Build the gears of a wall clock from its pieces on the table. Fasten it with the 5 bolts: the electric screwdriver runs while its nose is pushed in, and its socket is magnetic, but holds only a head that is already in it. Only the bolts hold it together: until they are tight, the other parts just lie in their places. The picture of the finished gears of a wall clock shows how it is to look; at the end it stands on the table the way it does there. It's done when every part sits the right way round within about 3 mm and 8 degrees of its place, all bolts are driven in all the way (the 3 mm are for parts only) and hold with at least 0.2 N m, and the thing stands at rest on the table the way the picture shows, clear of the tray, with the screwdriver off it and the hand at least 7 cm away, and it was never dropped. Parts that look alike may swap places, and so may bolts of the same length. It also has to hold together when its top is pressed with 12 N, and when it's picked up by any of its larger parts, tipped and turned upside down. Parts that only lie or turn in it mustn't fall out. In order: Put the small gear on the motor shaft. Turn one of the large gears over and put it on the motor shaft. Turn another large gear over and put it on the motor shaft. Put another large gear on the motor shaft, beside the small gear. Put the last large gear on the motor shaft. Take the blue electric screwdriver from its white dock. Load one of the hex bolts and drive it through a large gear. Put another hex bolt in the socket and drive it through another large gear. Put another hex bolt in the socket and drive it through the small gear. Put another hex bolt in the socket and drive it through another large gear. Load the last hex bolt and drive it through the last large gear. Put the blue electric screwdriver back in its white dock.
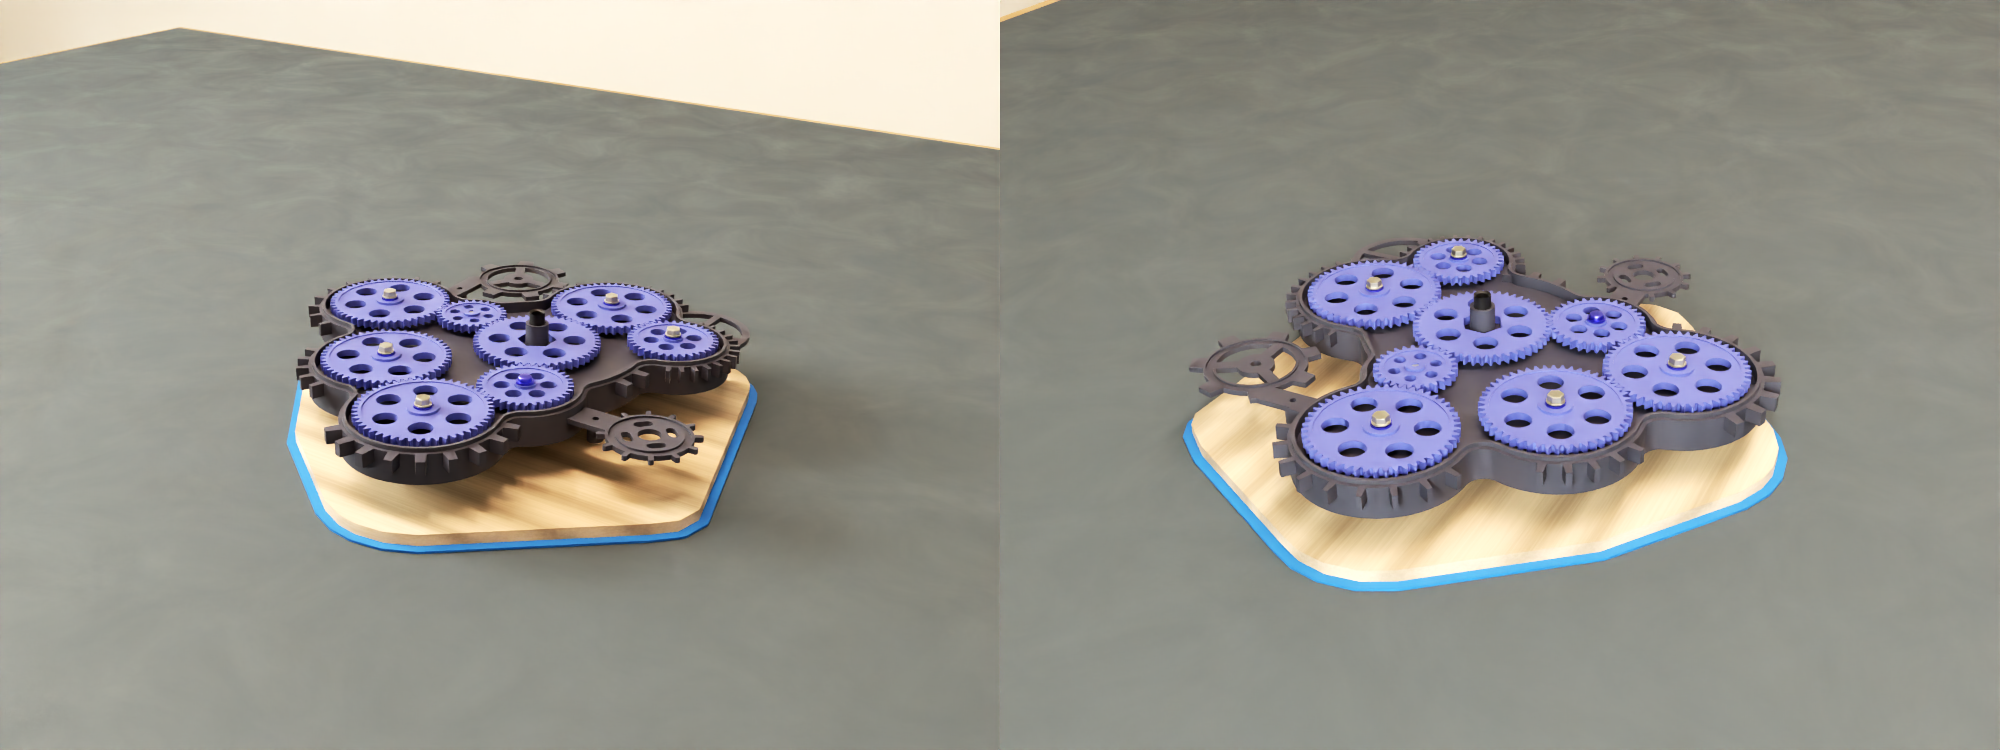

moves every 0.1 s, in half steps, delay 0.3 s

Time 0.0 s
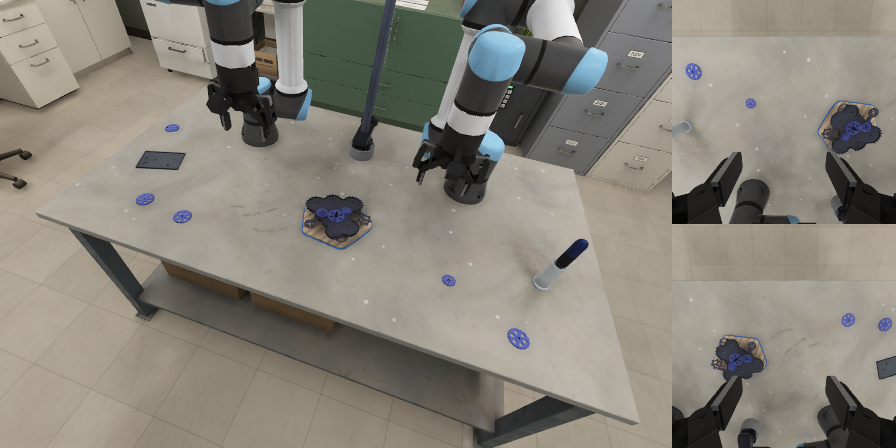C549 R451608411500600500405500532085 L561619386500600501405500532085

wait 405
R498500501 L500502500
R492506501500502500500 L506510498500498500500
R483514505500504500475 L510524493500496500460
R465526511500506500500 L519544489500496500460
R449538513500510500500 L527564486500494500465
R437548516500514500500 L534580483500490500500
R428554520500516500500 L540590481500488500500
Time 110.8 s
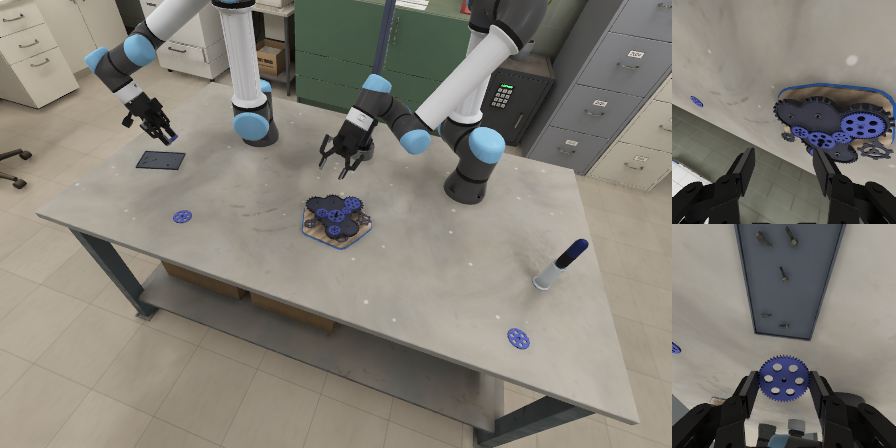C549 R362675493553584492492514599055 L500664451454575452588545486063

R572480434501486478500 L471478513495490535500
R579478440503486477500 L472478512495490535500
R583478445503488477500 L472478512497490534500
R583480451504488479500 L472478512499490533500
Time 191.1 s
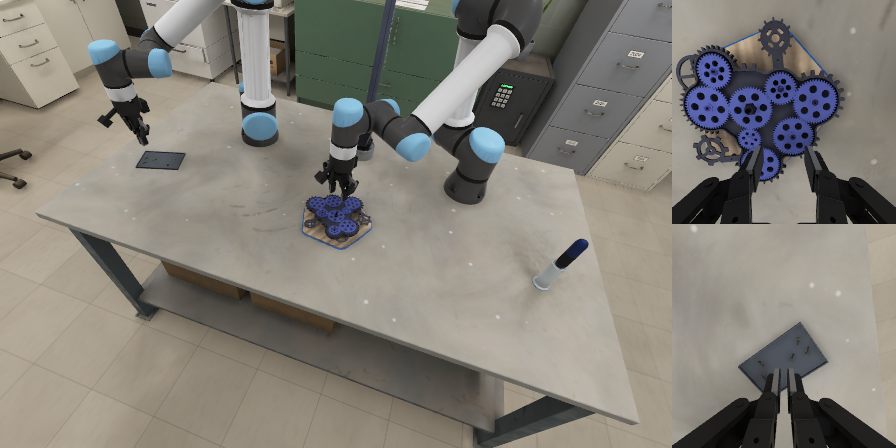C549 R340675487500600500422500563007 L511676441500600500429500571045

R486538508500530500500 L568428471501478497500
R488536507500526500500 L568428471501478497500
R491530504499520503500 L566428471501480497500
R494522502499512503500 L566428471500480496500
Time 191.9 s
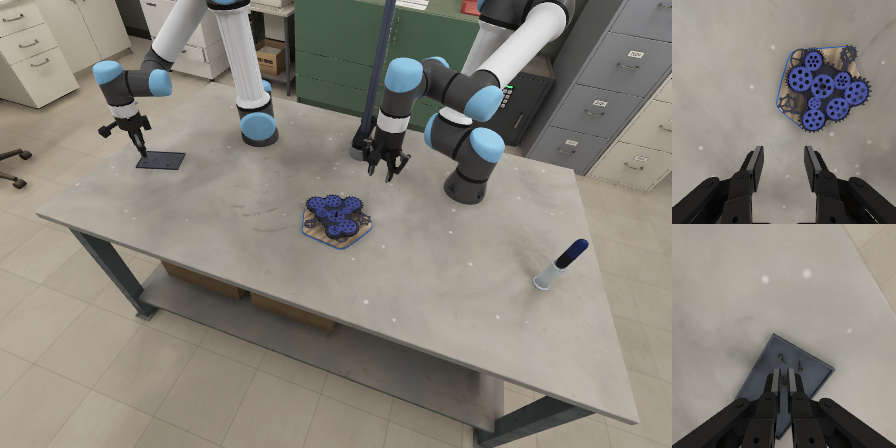C549 R335689490500600500448500585007 L538646429499600500412499548045

L582468462501474497500
L585482459501472497500
L585492455501472497500
L583498451501472497500
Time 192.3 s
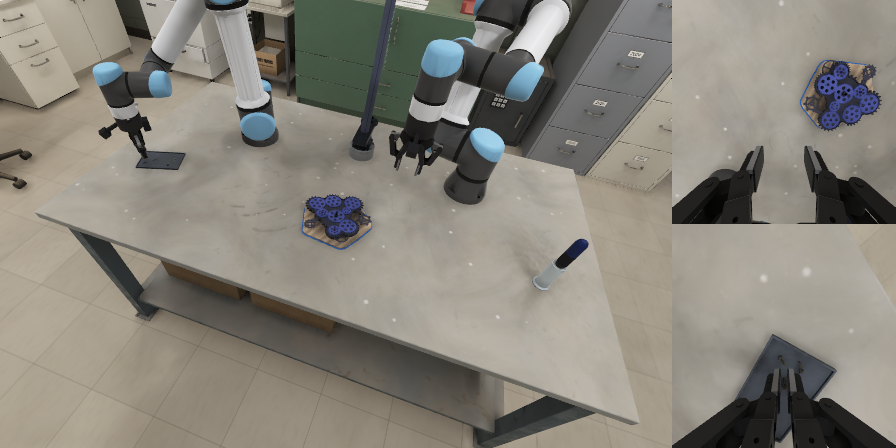C549 R335690490500600500448500586007 L556634421499600500404499529045

L582500447501470497500
L585500444499470498500
L586500443499472498500
L590500446501472497500
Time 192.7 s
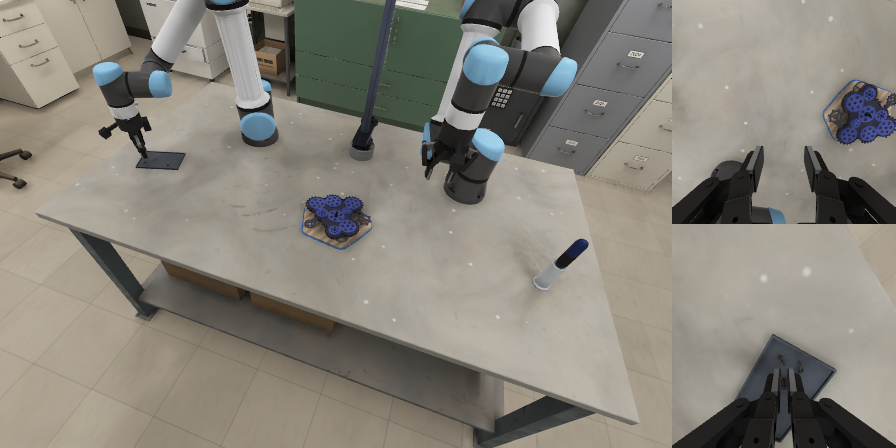C549 R335690490500600500448500586007 L573633412499600501401499511045

L594500451501470497500
L597500458499470498500
L600500463498472496500
L600500470498472496500
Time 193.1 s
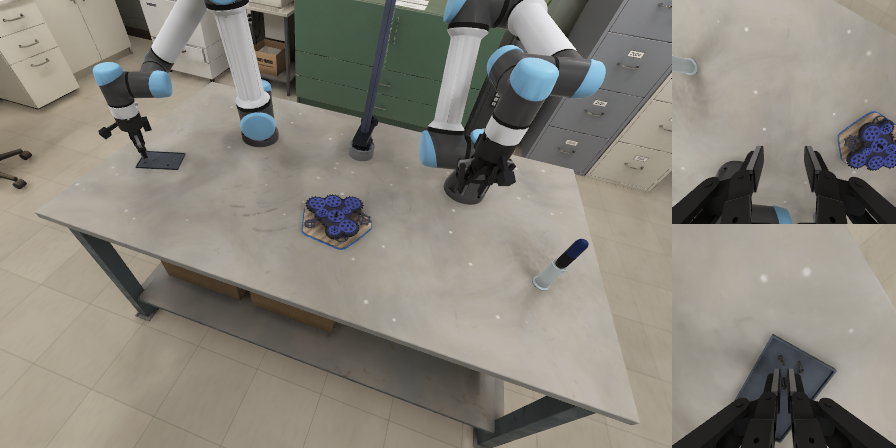C549 R335690490500600500448500586007 L594633399499600501401499486045

L599500477499470498500
L600500479499470498500
L597500478501472497500
L595500474501472497500
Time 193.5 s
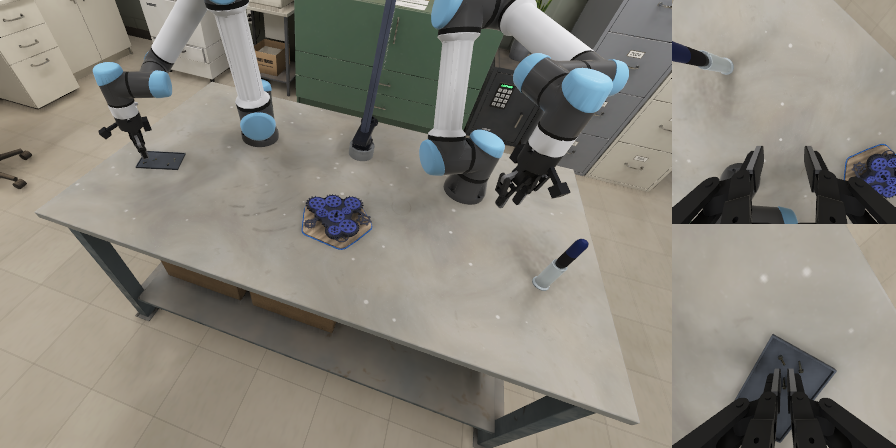C549 R335690490500600500448500586007 L613633393499600500405499468045

L596502469501470497500
L593502464499470498500
L594504459499472498500
L584508463500474500500
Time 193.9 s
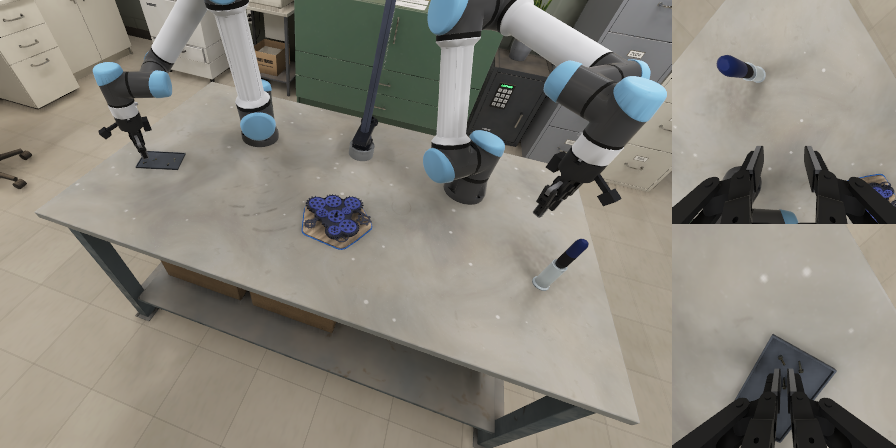C549 R335690490500600500448500586007 L637633387499600501416500445045

L573510468500476500500
L555510476501484497500
L537510484501490497500
L518504492499494498500
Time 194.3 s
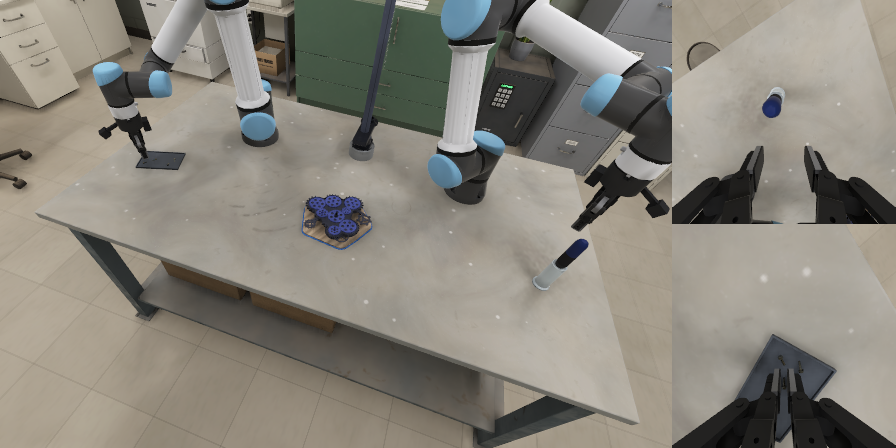C549 R335690490500600500448500586007 L655634379498600501429499430045

L506502498
hold
hold
hold
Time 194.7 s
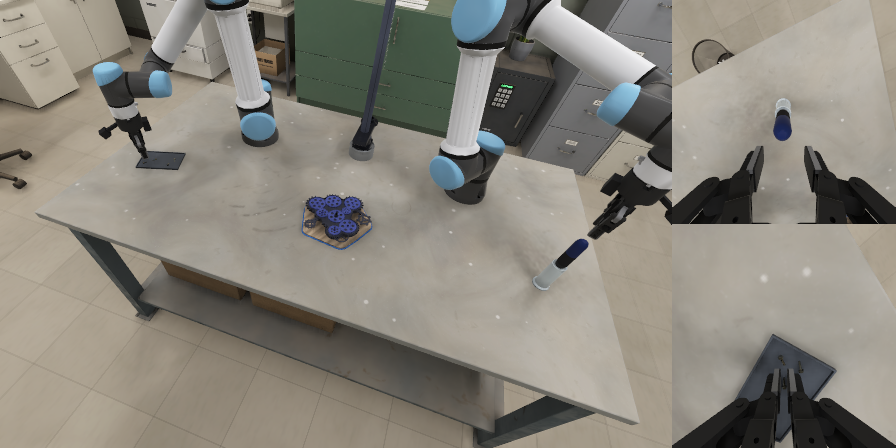C549 R335690490500600500448500586007 L660635377499600501433500426045

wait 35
R503502501 L503506501
R505506502 L503514501
R507510506 L502528499
R509514507 L502542499
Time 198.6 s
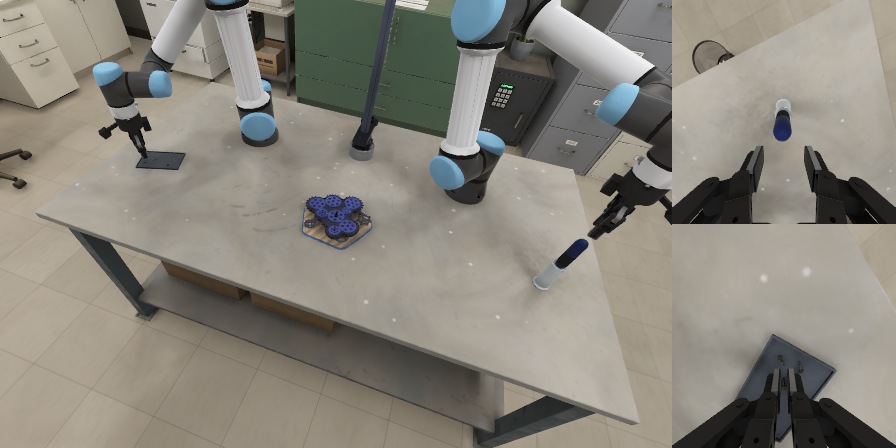C549 R335690490500600500448500586007 L660636377499600501433500426045

R509516507 L503554501
R509516505 L501560502
R508514503 L501560502
R503512503 L500556500
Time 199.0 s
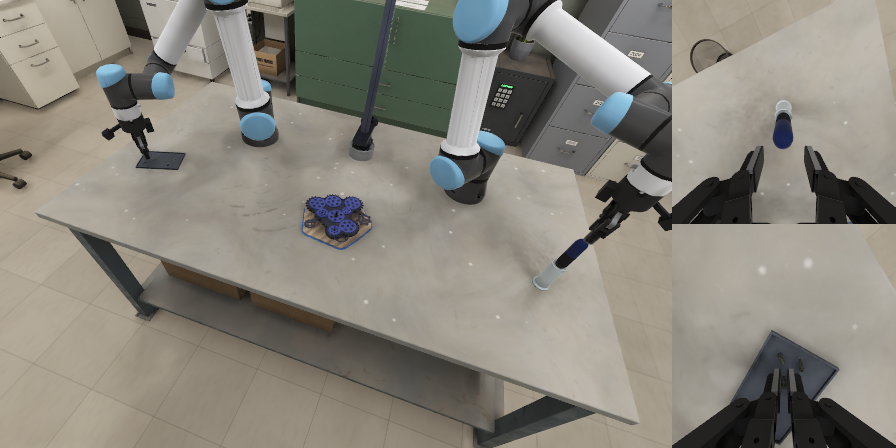C549 R337692491500600500448500586007 L661643377499600501433500426045

L500548500
R500504500 L500536500
L500520500
L500510500499500498489
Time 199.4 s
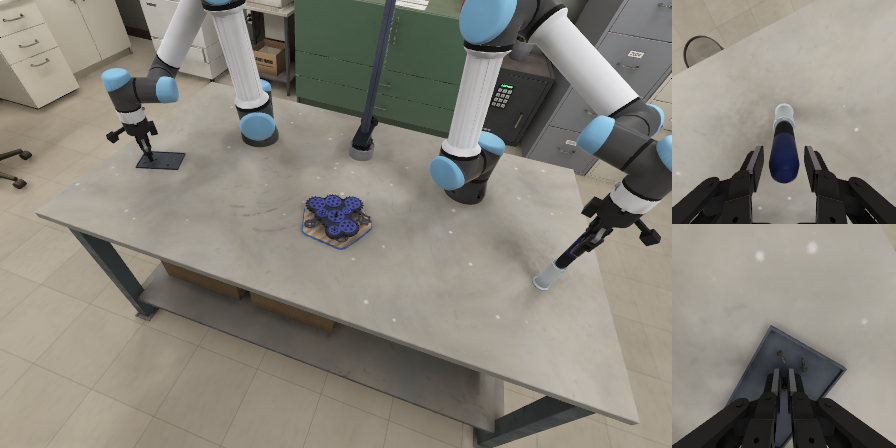C549 R338695492500600500448500586007 L661656377499600501433500426045

L500504500
hold
hold
L500498500500500500492
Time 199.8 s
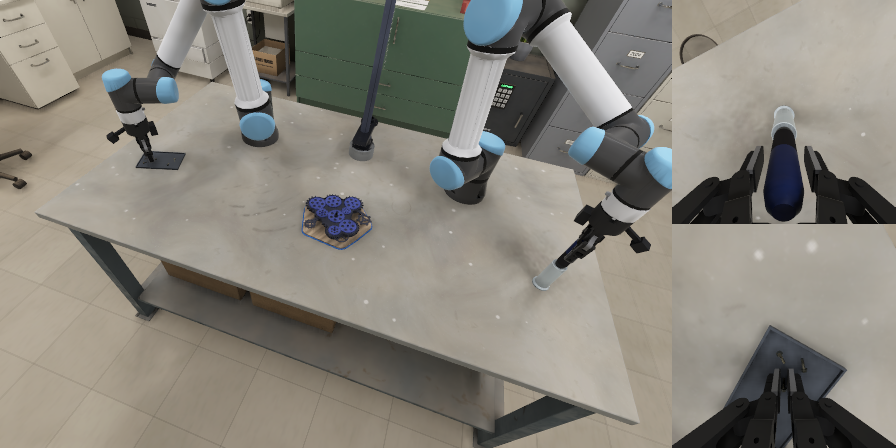C549 R338695492500600500448500586007 L661660377500600501433501426035

hold
L500500500498500501490
L500500500498500501490
L500500500500500500490
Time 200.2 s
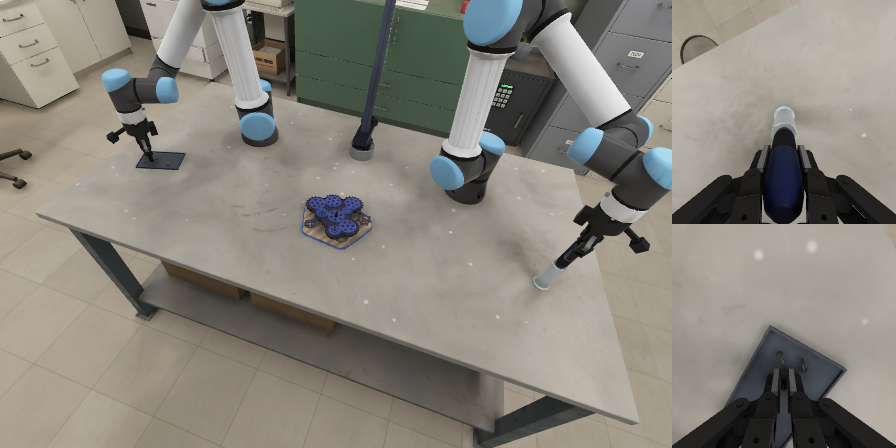C549 R338695492500600500448500586007 L661660377500600501433501426030

hold
hold
hold
hold
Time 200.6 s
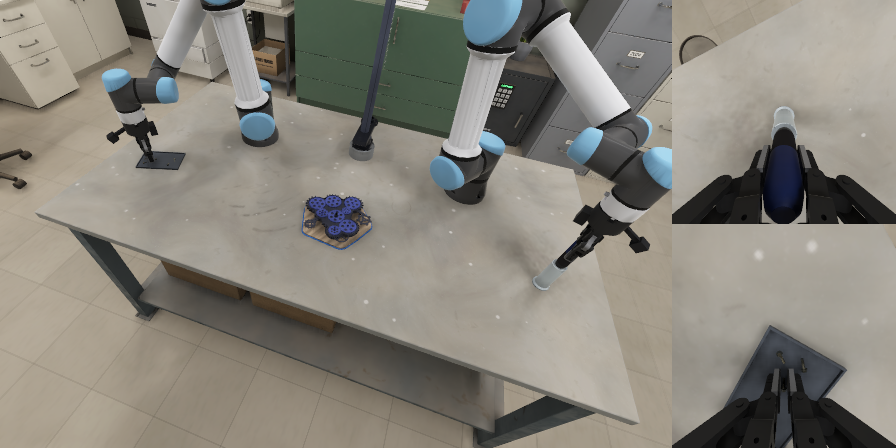C549 R338695492500600500448500586007 L661660377500600500433500426030

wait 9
R500502500 L500498500
R500500500 L500494500
L500486500
L500474500
L500456500
L500440500
L500430500
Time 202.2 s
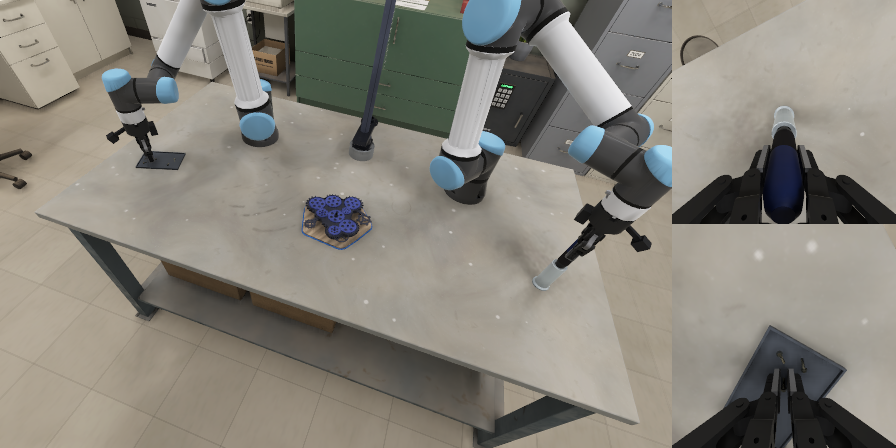C549 R338695492500600500448500586007 L661659377500600500433500426030

L502424499
L496422500
L488424503
L477436508
